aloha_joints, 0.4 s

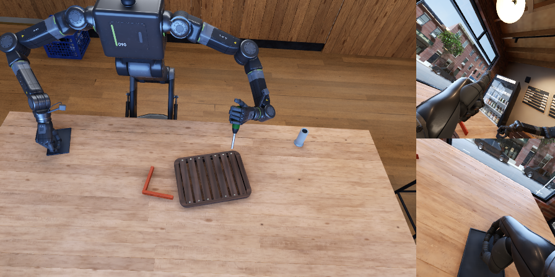R joints 38 69 -62 106 42 -38 56, 454 -311 768, 1 21 -98, 100 -2 0, 0, tips 18 41 105, 19 54 107, 7 45 63, -10 42 56, -21 42 51. L joints 15 73 -37 64 17 93 126, 364 432 995, -13 -99 6, -84 8 -53, 0, tips 65 -95 79, 22 -33 65, 5 -30 62, -11 -27 56, -27 -39 72. Torso joints 283. Base. Camera 1212 330 1881, -61 3 -79, -2 100 6
[0.260, 1.272, -0.638, 1.121, 0.299, 1.623, 2.199, 0.00, 0.065, -0.095, 0.079, 0.022, -0.033, 0.065, 0.005, -0.030, 0.062, -0.011, -0.027, 0.056, -0.027, -0.039, 0.072, 0.663, 1.199, -1.089, 1.856, 0.738, -0.660, 0.974, 0.00, 0.018, 0.041, 0.105, 0.019, 0.054, 0.107, 0.007, 0.045, 0.063, -0.010, 0.042, 0.056, -0.021, 0.042, 0.051, 0.283, 0.000, 0.000, 0.000]

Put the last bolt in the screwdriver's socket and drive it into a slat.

[0.258, 1.280, -0.635, 1.128, 0.300, 1.620, 2.195, 0.00, 0.064, -0.095, 0.079, 0.022, -0.036, 0.061, 0.005, -0.034, 0.057, -0.011, -0.029, 0.053, -0.028, -0.039, 0.070, 0.606, 1.148, -1.031, 1.943, 0.464, -0.919, 1.419, 0.00, 0.018, 0.046, 0.102, 0.020, 0.049, 0.105, 0.007, 0.045, 0.063, -0.011, 0.042, 0.056, -0.021, 0.041, 0.051, 0.281, 0.000, 0.000, 0.000]
